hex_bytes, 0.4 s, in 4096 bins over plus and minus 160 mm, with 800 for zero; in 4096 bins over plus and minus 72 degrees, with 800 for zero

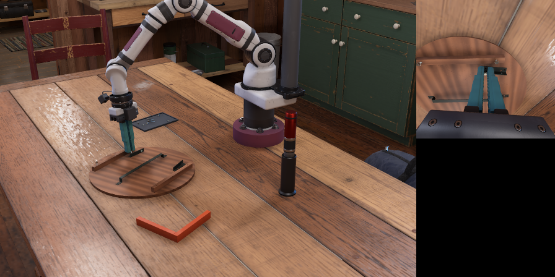R -255 713 1508, 9 99 -7, 66 -1 75, 6. Camera 1509, -1 41 91, 100 2 0

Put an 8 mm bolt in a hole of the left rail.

81D7F084A7EF8127F7FF3
